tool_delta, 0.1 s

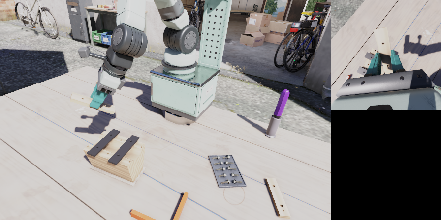R -213 332 579, -54 84 5, -20 -19 96, 30. Camera 596, 1 53 85, 100 -2 0

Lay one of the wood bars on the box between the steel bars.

R478482516517488478491
